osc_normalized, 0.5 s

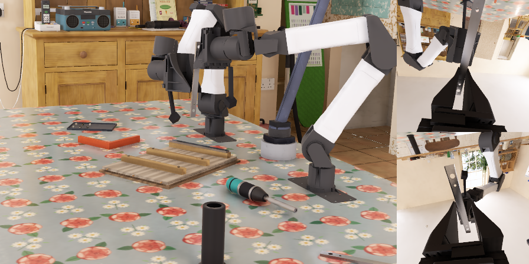R 269 2 203, -19 98 8, -98 -18 -7, 31. L 267 31 269, 17 -98 -11, 98 17 5, 14. Camera 938 1542 473, -40 -89 -22, -92 40 2

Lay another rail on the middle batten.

[0.021, 0.052, -0.008, -0.012, 0.011, -0.030, 0.18, 0.000, 0.000, 0.000, 0.000, 0.000, 0.000, 0.90]
